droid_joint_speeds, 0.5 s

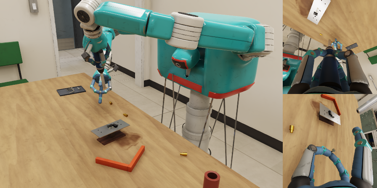R joints 46 81 -70 126 62 -15 91, 422 -215 870, 45 67 -59, 87 -48 12, 0, tips 0 -5 110, 76 0 122, 0 6 110, -76 0 122. L joints 101 19 -69 51 -57 89 55, 489 -57 1071, -28 -41 -87, 96 -7 -28, 23, tips 0 18 123, 19 0 122, 0 -19 122, -18 0 123. Torso joints 412. Base. Camera 860 783 1315, -51 -77 -38, -83 55 1

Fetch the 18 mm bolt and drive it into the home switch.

[-0.50, -0.50, 0.54, -0.04, -0.48, -0.26, 0.82, 1.00, 0.000, 0.000, 0.000, 0.000, 0.000, 0.000, 0.000, 0.001, 0.004, 0.000, 0.000, 0.000, 0.00, 0.00, 0.00, 0.01, 0.00, 0.00, 0.01, 0.93, 0.000, 0.000, 0.000, 0.000, 0.000, 0.000, 0.000, 0.000, 0.000, 0.000, 0.000, 0.000, 0.000, 0.000, 0.000, 0.000]
